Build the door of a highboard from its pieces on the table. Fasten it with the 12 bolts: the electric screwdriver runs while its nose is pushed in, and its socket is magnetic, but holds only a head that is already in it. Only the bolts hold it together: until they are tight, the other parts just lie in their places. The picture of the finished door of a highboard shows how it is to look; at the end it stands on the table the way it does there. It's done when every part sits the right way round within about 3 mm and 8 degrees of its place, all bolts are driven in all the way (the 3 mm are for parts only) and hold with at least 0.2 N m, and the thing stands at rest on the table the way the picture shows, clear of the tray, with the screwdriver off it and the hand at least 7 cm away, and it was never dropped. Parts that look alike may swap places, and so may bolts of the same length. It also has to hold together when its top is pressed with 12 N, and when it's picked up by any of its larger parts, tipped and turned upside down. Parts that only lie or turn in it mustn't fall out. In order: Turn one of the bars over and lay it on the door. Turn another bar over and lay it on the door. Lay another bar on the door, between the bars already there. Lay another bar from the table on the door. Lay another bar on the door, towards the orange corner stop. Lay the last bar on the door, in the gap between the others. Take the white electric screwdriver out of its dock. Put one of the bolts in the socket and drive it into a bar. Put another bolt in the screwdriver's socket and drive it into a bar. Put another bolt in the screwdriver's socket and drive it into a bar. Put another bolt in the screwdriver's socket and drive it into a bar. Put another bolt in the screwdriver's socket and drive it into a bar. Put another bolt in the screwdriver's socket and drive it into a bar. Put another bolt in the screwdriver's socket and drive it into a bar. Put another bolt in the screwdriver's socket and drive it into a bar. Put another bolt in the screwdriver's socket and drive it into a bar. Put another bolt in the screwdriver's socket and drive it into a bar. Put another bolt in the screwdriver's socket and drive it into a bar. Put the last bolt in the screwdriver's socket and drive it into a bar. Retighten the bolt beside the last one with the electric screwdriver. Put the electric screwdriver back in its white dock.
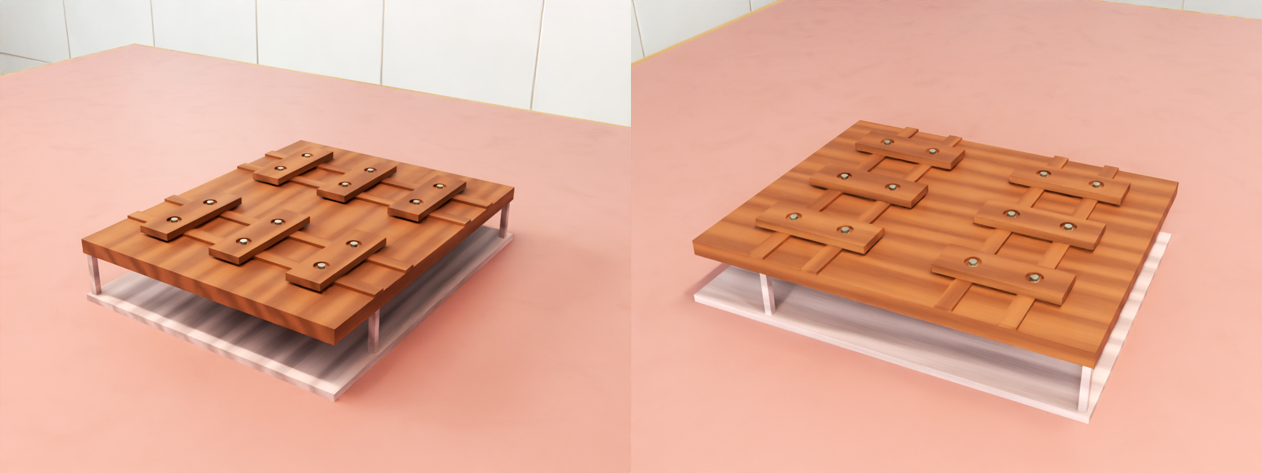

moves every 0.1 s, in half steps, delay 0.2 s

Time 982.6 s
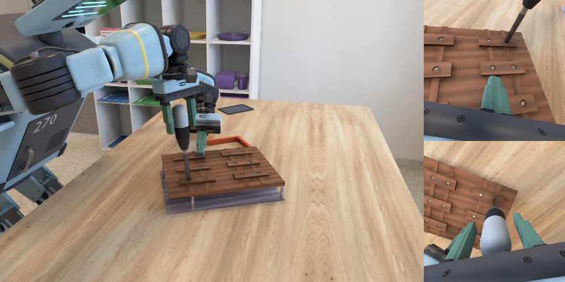C522 R479580466509599494429503430062e424537412 L489611495494562422400500508000e463573609

L500514500
L500510500
L500510500
L500512500
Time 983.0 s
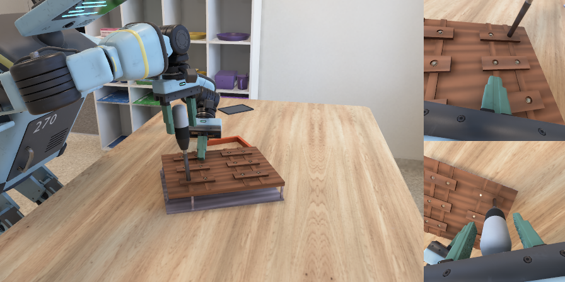C522 R479580466509599494429503430062e424537412 L490614495494562422400499508000e463575609

L500518500
L500524498
L498530498
L498538498
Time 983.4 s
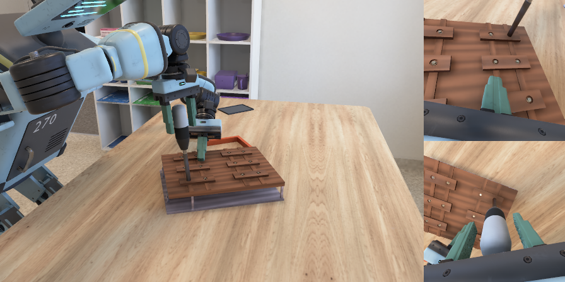C522 R479580466509599494429503430062e424537412 L490615495494561421400500508000e462575609

L498544498
L498552498
L500558498
L500562498
